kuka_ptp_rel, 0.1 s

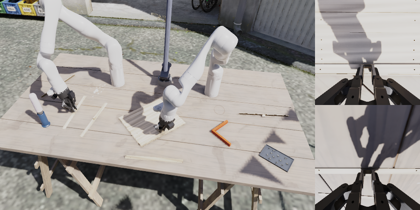R joints -57 43 -24 111 6 37 120, 383 -520 31, 1 26 -96, -100 3 0, 17. L joints 8 51 -30 90 11 48 100, 473 52 43, -19 -18 -96, -70 72 0, 17. Camera 1323 159 1017, -72 -12 -68, -16 99 0

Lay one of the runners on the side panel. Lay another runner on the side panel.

R: GRIP(0.0)
L: PTP_REL {A1 0.00, A2 0.14, A3 0.02, A4 -0.17, A5 0.04, A6 0.04, A7 0.04}
L: GRIP(0.0)
